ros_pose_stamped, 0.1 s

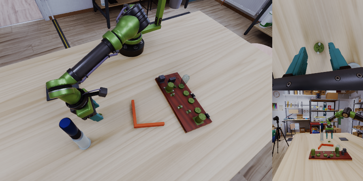R 344 -358 52, 4 31 -95, 99 -12 0, 50. Camera 622 -380 588, -45 34 -83, 52 85 7
pose: {position: {x: 0.3439, y: -0.3582, z: 0.0518}, orientation: {x: -0.740, y: -0.654, z: -0.117, w: 0.104}}
gripper: {position: 0.0500}

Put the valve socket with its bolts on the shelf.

pose: {position: {x: 0.3455, y: -0.3605, z: 0.0479}, orientation: {x: -0.664, y: -0.743, z: -0.057, w: 0.060}}
